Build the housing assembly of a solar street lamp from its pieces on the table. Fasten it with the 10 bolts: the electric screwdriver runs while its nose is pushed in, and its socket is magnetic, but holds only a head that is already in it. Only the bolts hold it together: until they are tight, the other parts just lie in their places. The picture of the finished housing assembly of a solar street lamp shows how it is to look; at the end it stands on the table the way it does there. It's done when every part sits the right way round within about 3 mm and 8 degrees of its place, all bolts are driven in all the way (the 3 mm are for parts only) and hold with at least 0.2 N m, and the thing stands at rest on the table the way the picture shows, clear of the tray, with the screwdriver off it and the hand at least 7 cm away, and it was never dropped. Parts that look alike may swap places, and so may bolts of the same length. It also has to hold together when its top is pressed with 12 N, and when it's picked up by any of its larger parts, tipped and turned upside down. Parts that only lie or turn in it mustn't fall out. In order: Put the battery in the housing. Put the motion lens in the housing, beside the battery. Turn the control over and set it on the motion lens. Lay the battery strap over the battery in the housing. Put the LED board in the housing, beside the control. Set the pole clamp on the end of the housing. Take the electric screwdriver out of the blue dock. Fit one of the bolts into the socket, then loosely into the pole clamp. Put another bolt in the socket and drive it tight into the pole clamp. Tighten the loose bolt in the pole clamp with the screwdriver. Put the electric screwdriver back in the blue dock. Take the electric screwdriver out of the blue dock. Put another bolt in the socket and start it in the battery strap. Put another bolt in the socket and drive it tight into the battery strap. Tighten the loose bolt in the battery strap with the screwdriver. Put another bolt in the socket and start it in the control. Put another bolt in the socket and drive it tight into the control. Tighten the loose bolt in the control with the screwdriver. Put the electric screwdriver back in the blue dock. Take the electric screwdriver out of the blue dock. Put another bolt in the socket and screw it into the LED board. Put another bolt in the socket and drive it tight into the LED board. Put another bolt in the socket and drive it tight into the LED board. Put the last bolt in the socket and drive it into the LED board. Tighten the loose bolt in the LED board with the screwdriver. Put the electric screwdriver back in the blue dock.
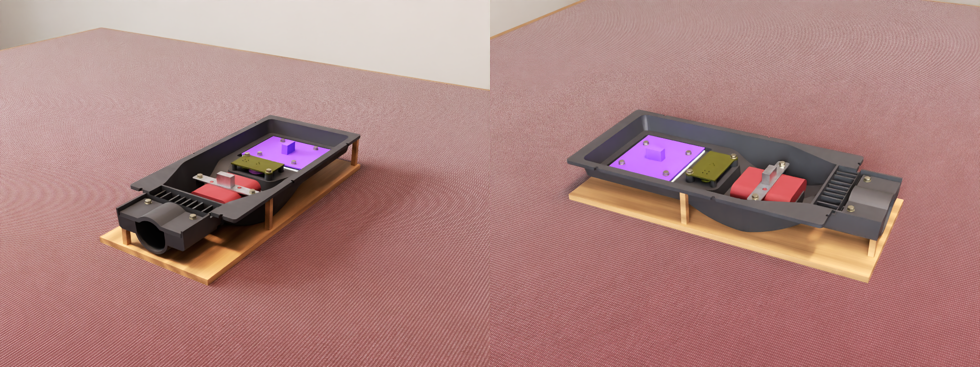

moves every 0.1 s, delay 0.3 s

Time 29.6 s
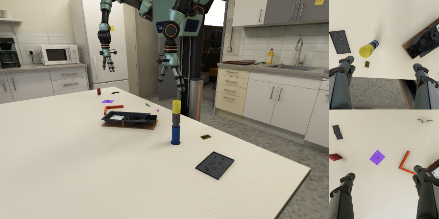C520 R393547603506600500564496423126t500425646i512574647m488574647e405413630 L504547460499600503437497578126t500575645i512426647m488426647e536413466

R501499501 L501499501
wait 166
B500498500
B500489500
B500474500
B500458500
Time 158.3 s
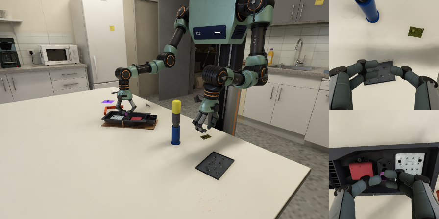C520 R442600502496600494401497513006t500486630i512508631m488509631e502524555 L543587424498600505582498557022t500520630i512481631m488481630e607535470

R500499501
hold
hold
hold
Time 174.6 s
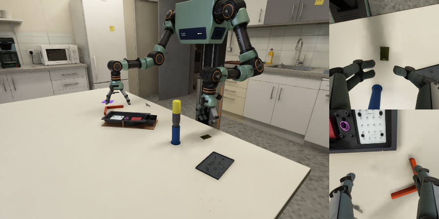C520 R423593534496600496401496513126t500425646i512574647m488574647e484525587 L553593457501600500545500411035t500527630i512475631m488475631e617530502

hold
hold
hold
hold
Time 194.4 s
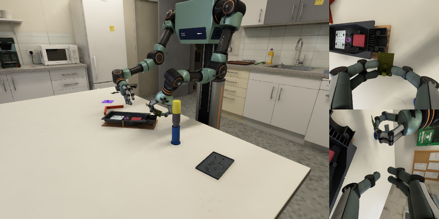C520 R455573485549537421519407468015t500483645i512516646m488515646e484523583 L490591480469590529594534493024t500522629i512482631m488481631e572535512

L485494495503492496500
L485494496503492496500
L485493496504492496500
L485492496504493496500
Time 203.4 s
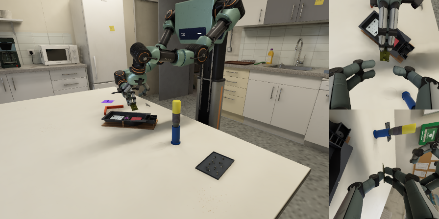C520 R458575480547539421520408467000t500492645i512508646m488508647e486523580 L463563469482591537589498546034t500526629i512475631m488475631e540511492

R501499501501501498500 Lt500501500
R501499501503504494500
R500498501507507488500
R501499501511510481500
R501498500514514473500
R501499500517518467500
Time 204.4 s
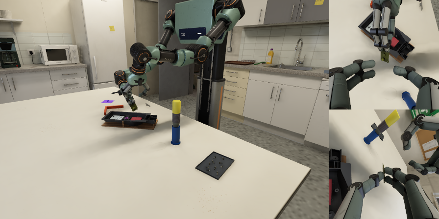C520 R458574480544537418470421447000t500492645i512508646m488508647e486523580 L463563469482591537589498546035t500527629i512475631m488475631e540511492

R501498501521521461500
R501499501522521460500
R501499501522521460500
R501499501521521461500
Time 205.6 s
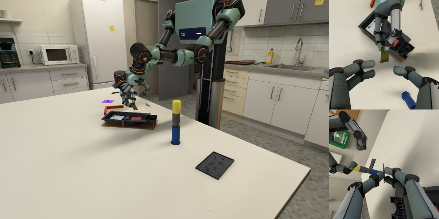C520 R456574478537543418439578513000t500492645i512507646m488508647e486522580 L463564469482591537589498546035t500527629i512475631m488475631e540511492

R501499501506507487500 L497512508
R501499501503503494500 L499505504
R501498501m500495498 L501501502500501500500
hold
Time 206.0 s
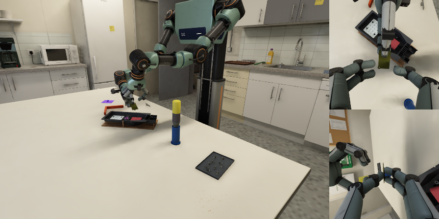C520 R456574478537545419474589538000t500492645i512507646m488508647e486523580 L461571474482590539589498545035t500527629i512475631m488475631e539512494

L501498501
hold
hold
hold
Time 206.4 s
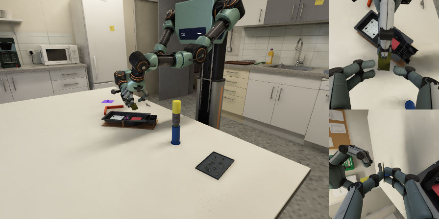C520 R456574478537546419477589540000t500492645i512507646m488507647e486523580 L461572474482590539590498544035t500527629i512475631m488475631e538511494

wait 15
Rm500494497
hold
Rt500504499
Rm500495498
Rt500505498
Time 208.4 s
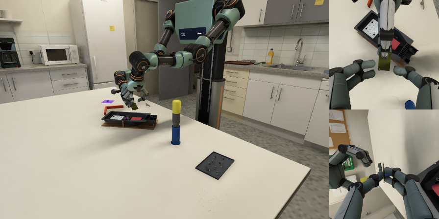C520 R456574478537546419477589539000t500492645i512507646m488507647e486523580 L461571474482590539590498544035t500527629i512475631m488475631e538511494

hold
hold
hold
hold
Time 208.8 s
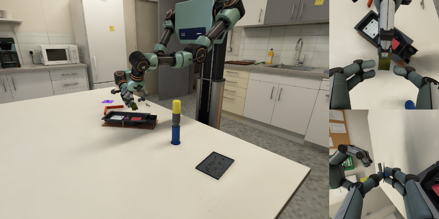C520 R456574478537546419477589539000t500492646i512507646m488507646e486523580 L461571474482590539590498544035t500527629i512475631m488475631e538511494

hold
L501501502
L499506504498501497500
L498512506496502494500
L497513506496503494500
L498513506497502495500
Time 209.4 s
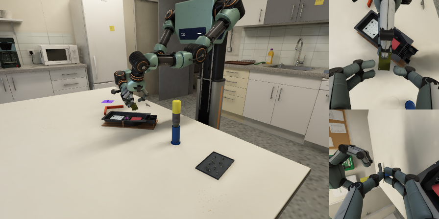C520 R456574478537546419477589539000t500492646i512507646m488507647e486523580 L461572474483590539590498544035t500527629i512475631m488475631e538511494

L499511505
L501508504
L502504502
hold
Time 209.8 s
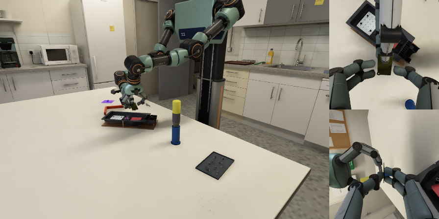C520 R456574478537546419477589539000t500492646i512507646m488507647e486523580 L460577476491593535591493542035t500527629i512475631m488475631e533506494

hold
Lt500498501i500502500m500502500
Lt500495501i500505500m500505500
Lt500495500i500505500m500505500
Lt500498500i500505500m500505500
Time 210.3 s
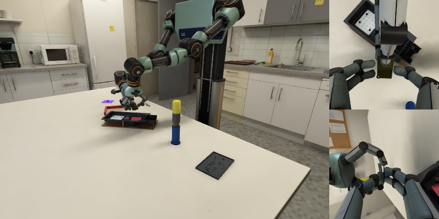C520 R456574478537546419477589539000t500492646i512507646m488507647e486523580 L460580477491593535591493542035t500527629i512475631m488475631e533505494

Lt500501499i500501499m500501499
Lt500500499i500501499m500501499
hold
Lt500498499i500502500m500501500
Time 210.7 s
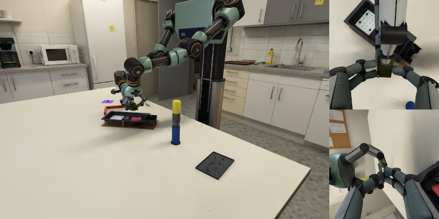C520 R456574478537546419477589539000t500492646i512507646m488507647e486523580 L460580477491593535591493542027t500524630i512479631m488479631e533505494

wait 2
Li500502499m500502499
L502498501
hold
L502498501t500498500
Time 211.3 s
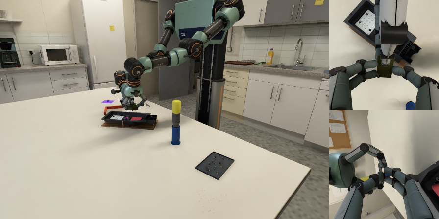C520 R456574478537546419477589539000t500492646i512507646m488507647e486523580 L460580477491593535591493542027t500524629i512479631m488480631e533505494

L502498501
hold
L502498501
Lm500501500
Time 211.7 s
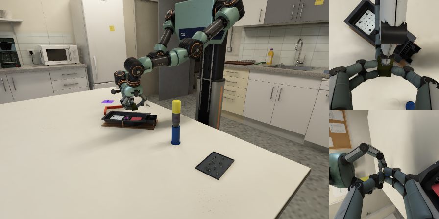C520 R456574478537546419477589539000t500492646i512507646m488507647e486523580 L460580477491593535591493542026t500523629i512480631m488481630e533505494

hold
hold
hold
hold
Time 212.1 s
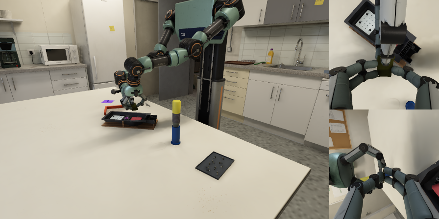C520 R456574478537546419477589539000t500492646i512507646m488507647e486523580 L460580477491593535591493542026t500523630i512480631m488481630e533505494

L501498501
hold
hold
hold
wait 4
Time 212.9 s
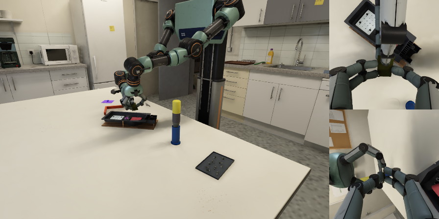C520 R456574478537546419477589539000t500492646i512507646m488507647e486523580 L460579477491593535591493542025t500523630i512480631m488481630e532505494

hold
L502498501
hold
L502498501m500502499
L502498501i500502500
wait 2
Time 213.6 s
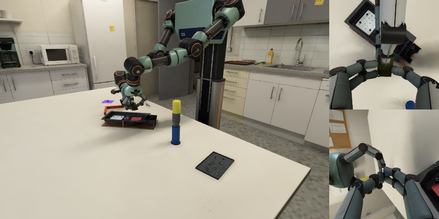C520 R456574478537546419477589539000t500492646i512507646m488507647e486523580 L460579477491593535591493542025t500523630i512480630m488481630e533505494

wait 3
Rm500495498
Rm500496498
Rt500502499i500499499m500498499
Rt500499500i500501500m500501500
Rt500498500i500502500m500502500
Rt500497500i500503500m500503500
Rt500496500i500504500m500504500
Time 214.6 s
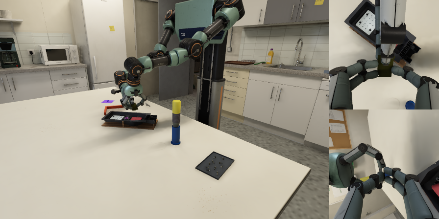C520 R456574478537546419477589539000t500492646i512507646m488508647e486523580 L460579477491593535591493542025t500523630i512481631m488481630e533505494

Rt500494500i500505500m500505500
hold
Ri500503501
hold
hold
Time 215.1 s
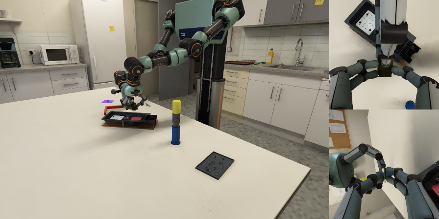C520 R456574478537546419477589539008t500487646i512512646m488512647e486523580 L460579477491593535591493542025t500523630i512481631m488481630e533505494

R499496505
R495493510
R493492513
R495493513
R498495509
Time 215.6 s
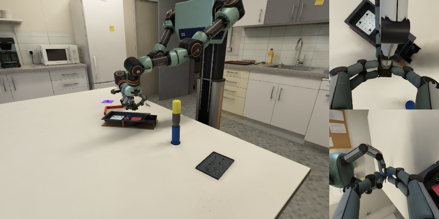C520 R455574478537545419477589539014t500484646i512515647m488515647e486523581 L460579477491593535591493542025t500523630i512481631m488481630e533505494

hold
R501498501
hold
hold
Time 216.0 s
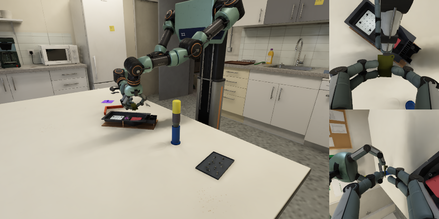C520 R453572483537546419477589539014t500484646i512515647m488515647e487525584 L460579477491593535591493542025t500523630i512481631m488481630e533505494

hold
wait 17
R500498503 L502497500
R495493512 L503492498
R491489522500499501500 L504488497
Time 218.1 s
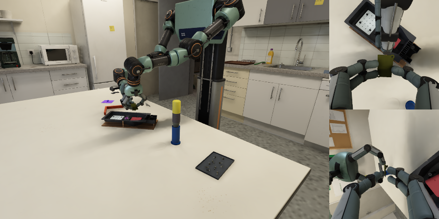C520 R453571483537546419477589539014t500484646i512515647m488515647e487525584 L460579477491593535591493542025t500523630i512481631m488481630e533505494

R489491529500497506500 L503487497
R491497529500494511500 L503490499
R495505526501492514500 L502493499
R498509521501490516500
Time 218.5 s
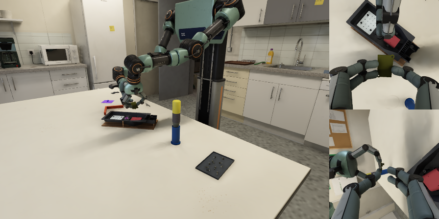C520 R450569489537546419475589539014t500484646i512515647m488515647e487526588 L460576475491593535591493542025t500523630i512481631m488481630e533506494

R500511519502489517500
R499511518502489516500
R499511519502490516500
R498510519502489516500
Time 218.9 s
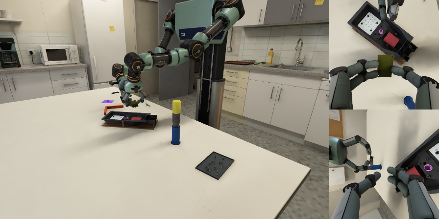C520 R448572499536555424453580536014t500484646i512515647m488515647e487529594 L461574475491593535591493542025t500523630i512481631m488481630e534506494

R498510519502488515500
R497510520502488515500
R497510522503488515500
R496508521503488515500
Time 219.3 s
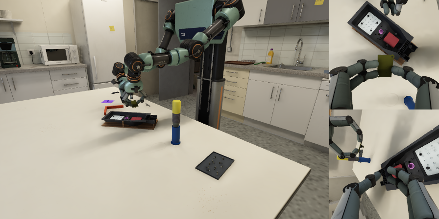C520 R448576506533564431434568531014t500484646i512515647m488515647e488530597 L461574475491593535591493542025t500523630i512481631m488481630e534506494

R497508521503487515500
R497508521503487514500
R496507522504487514500
R495506524505486514500
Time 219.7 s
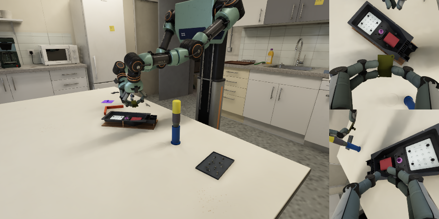C520 R446581516529574440414549518014t500484646i512515647m488515647e489531600 L461574475491593535591493542025t500523630i512481631m488481630e534506494

R495505524505486513500
R495505524505486512500
R494504525505486512500
R494504525505486512500
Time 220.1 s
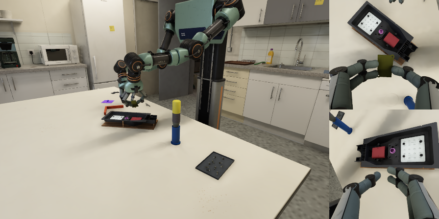C520 R445585524525582448405532505014t500484646i512515647m488515647e490532603 L461574475491593535591493542025t500523630i512481631m488481630e534506494

R493503525506485512500
R493502525507485512500
R493500525507485511500
R495499526507485510500
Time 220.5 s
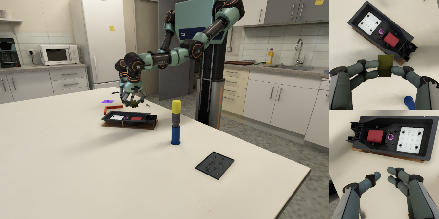C520 R442588536519590460402514485014t500484646i512515647m488515647e492533606 L461574475491593535591493542025t500523630i512481631m488481630e534506494

R495498526507485509500
R495498526508485509500
R495497527509485509500
R494495526509485509500
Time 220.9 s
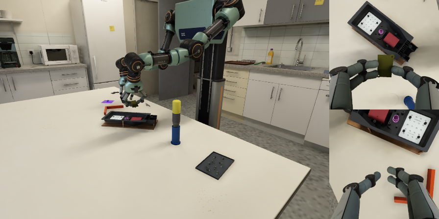C520 R439589547512595473406502465014t500484646i512515647m488515647e493534610 L461574475491593535591493542025t500523630i512481631m488481630e534506494

R495495524508486507500
R495496521507488506500
R497497516506492504500
R498497511504494503500
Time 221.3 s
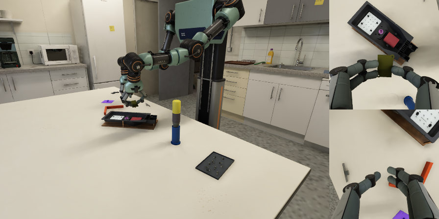C520 R437588557505599485415496448014t500484646i512515647m488515647e495535613 L461574475491593535591493542025t500523630i512481631m488481630e534506494

hold
hold
R501499500
hold
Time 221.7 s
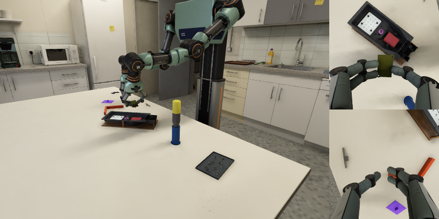C520 R435587565500600493423496436014t500484646i512515647m488515647e496535616 L461574475491593535591493542025t500523630i512481631m488481630e534506494

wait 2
B500495500
B501485500
B502472500
R498500503500500500500 B503460500
B503450500
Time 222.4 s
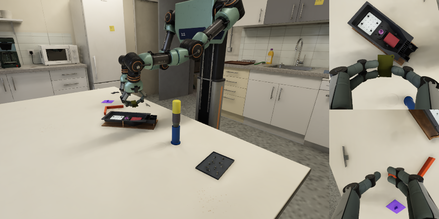C520 R434587566500600494424496436014t500484646i512515647m488515647e495535616 L460574475491593535591493542025t500523630i512481631m488481630e533506494

B504441500
B504435500
B504432500
B504431500
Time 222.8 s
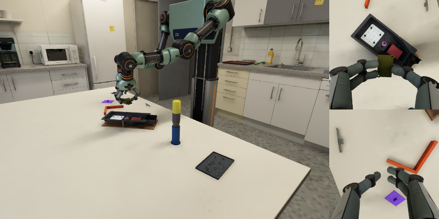C520 R423587578500600494424496436014t500484646i512515647m488515647e485535627 L448574488491593535591493542025t500523630i512481631m488481630e523506505

B505430500
B504435499
B504441499
B503448500
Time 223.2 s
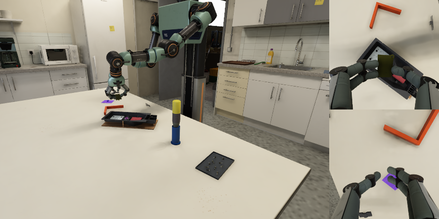C520 R404587599500600494424496436014t500484646i512515647m488515647e467535647 L430574509491593535591493542025t500523630i512481631m488481630e505506525

B503457500
B502468500
B502479500
hold
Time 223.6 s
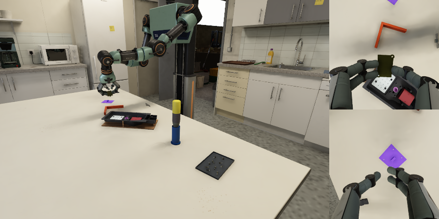C520 R388587617500600494423496436014t500484646i512515647m488515647e450535665 L413574527492593534591493542025t500523630i512481631m488481630e488506544

hold
hold
hold
hold
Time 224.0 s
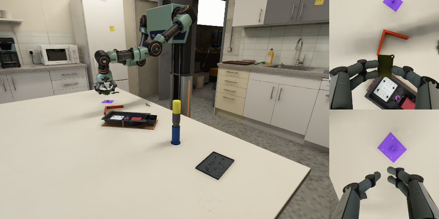C520 R383587623500600494423496436014t500484646i512515647m488515647e444535672 L408574532492593535591493541025t500523630i512481631m488481630e482506551

hold
hold
hold
hold
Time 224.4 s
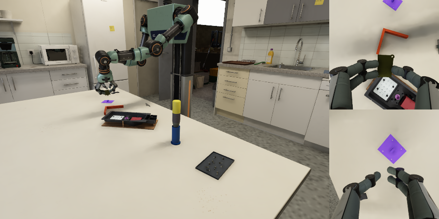C520 R383587622500600494423496436014t500484646i512515647m488515647e444535672 L409574532491593535591493542025t500523630i512481631m488481630e482506551

hold
hold
hold
hold
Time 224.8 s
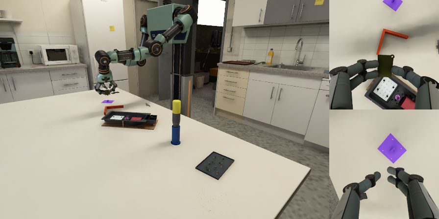C520 R383587622500600494423496436014t500484646i512515647m488515647e444535672 L409574532491593535591493541025t500523630i512481631m488481630e482506551

hold
hold
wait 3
Lm500503499
hold
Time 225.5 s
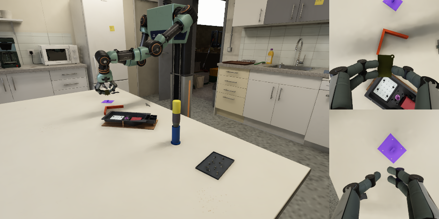C520 R383587622500600494423496436014t500484646i512515647m488515647e444535672 L409574532491593535591493542025t500523630i512481631m488481630e482506551

hold
Lt500498499
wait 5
R502499500 L503499499499501500500
R504499497 L508502495498504501500
R506500496 L514505491496506501500
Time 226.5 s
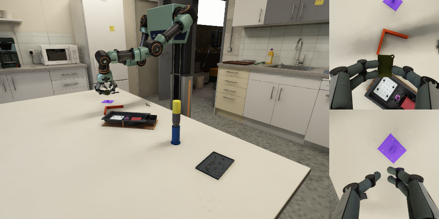C520 R383587622500600494423496436014t500484646i512515647m488515647e444535672 L409574532491593535591493542025t500523630i512482631m488481630e482506551

R504499497 L517506489495507501500
L517506489495507501500
L516506489495508500500
L516506490495508500500
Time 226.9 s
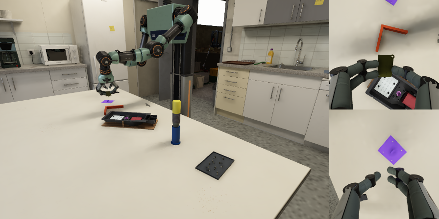C520 R384587621500600494423496436014t500484646i512515647m488515647e445535671 L412576529492595532593496536025t500523630i512482631m488481630e484508551

L516506490495508500500
L516507490495507500500
L516507489495507500500
L517508489495507500500
